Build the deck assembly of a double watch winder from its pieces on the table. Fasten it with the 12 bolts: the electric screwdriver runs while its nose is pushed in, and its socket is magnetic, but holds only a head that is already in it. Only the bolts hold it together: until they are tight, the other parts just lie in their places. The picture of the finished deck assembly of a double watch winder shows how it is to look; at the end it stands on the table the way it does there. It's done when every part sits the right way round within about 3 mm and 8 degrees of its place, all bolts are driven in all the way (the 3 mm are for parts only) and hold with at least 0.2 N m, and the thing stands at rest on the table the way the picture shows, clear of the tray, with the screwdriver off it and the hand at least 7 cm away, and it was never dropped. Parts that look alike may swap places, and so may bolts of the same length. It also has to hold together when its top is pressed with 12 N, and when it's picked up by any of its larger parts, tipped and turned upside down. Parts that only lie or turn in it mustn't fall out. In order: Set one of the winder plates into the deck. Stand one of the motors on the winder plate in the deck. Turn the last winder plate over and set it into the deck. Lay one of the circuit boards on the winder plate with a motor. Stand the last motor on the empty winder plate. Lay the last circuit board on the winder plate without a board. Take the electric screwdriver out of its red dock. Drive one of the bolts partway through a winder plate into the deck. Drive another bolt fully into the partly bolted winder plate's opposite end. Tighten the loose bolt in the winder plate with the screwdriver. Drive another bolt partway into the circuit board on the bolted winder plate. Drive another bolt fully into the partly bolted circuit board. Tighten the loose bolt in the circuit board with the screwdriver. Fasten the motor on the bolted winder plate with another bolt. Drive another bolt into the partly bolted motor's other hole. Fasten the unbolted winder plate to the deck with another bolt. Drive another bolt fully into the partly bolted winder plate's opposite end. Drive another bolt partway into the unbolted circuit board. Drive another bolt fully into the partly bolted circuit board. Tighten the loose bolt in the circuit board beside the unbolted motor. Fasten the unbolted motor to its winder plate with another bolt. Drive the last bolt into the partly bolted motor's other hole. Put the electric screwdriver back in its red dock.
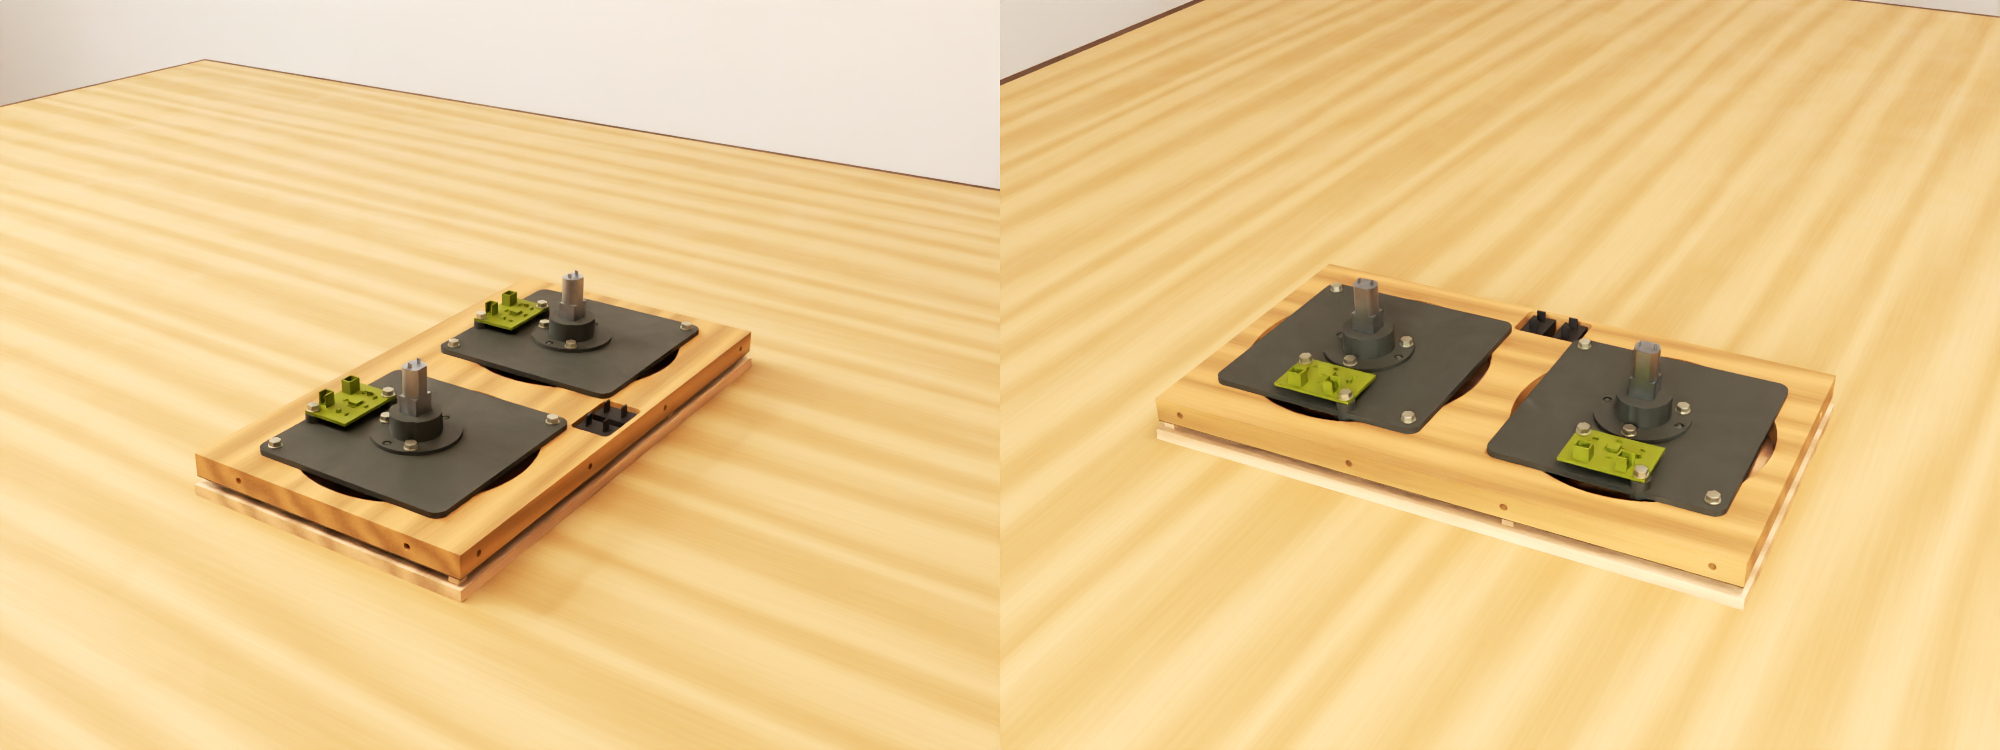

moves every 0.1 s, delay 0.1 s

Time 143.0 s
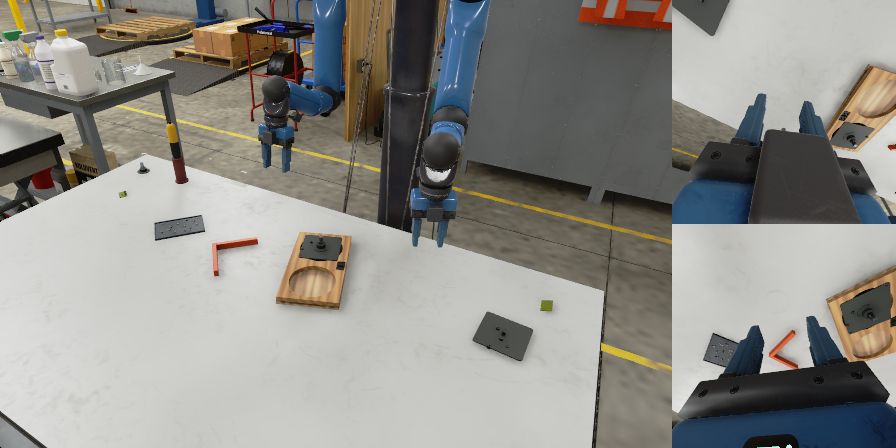C534 R457653551495599491589500455056e493622624 L557653456500600501400500505046e577610532

L535484474499498500503
L536484474
L536484475500499499503
L535485475500498499500
L533487475
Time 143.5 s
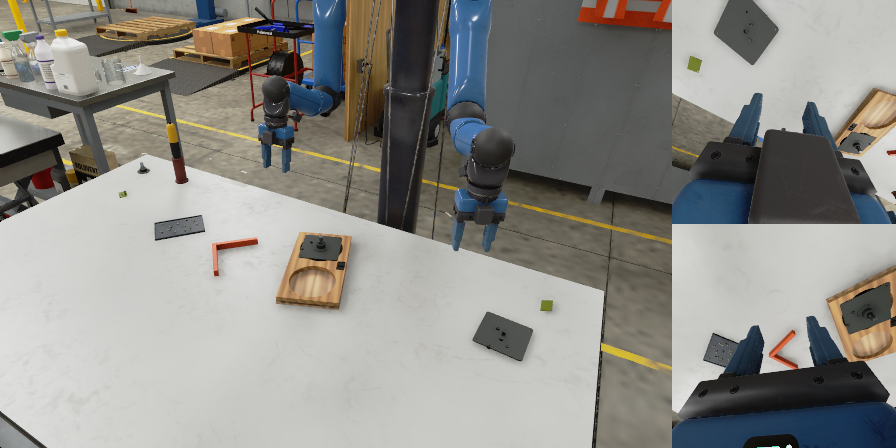C534 R457653551495599491589500455056e493622624 L577645442499600501400499502055e584602520

L527490480500499500500
L518493486
L509496493
L503498498499499500504
hold
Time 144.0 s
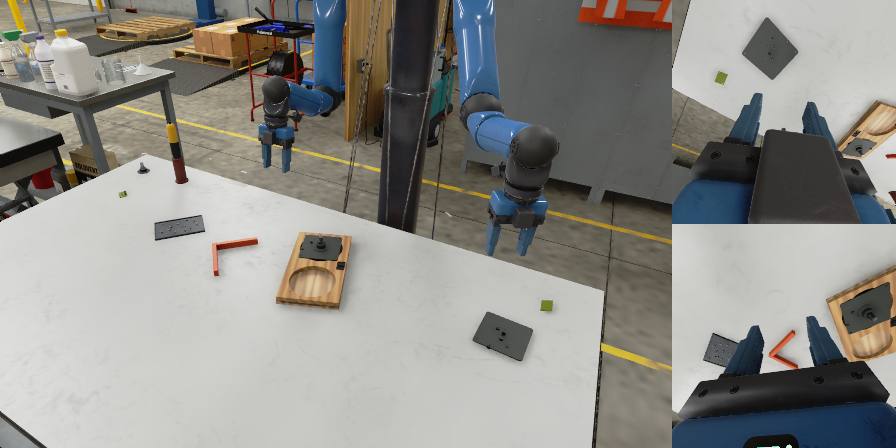C534 R457653551495599491589500455056e493622624 L589640432499600501400499500055e589595511

hold
hold
L500500500500501500497
hold
hold
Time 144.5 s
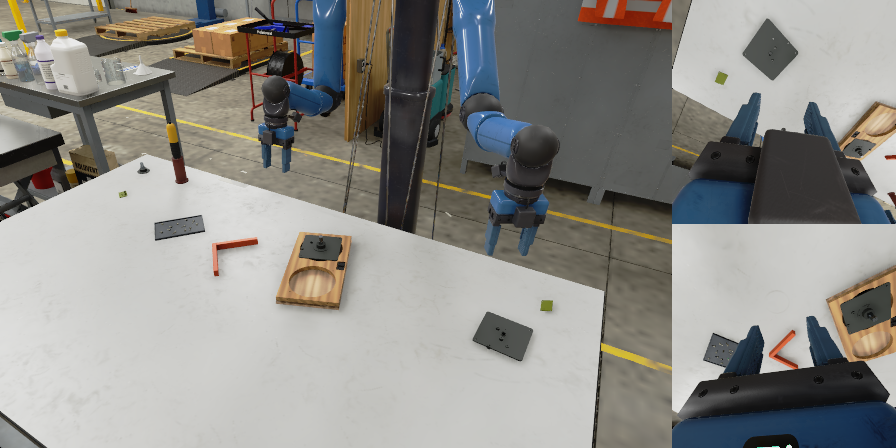C534 R457653551495599491589500455056e493622624 L589640432499600500400499500059e589595511

hold
hold
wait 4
B500501500
B500508500
B500520500
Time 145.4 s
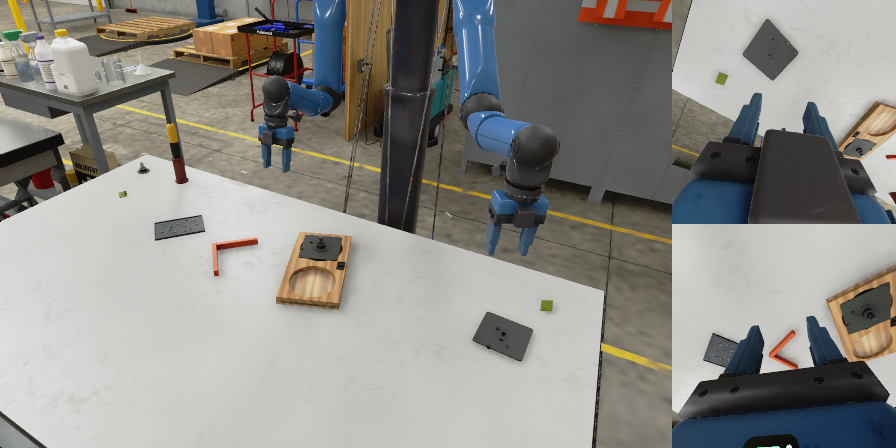C534 R457653551495599491589500455056e493622624 L589640432499600500400499500056e589595511

B500528500
B500527500
B500518500
hold
hold
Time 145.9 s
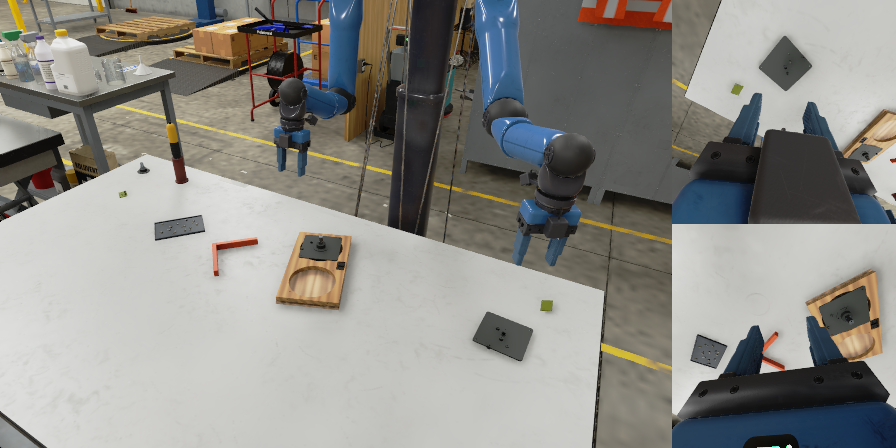C534 R469653544494599492589501455056e504622618 L602642425498600501400498500056e600595505

hold
hold
hold
hold
hold
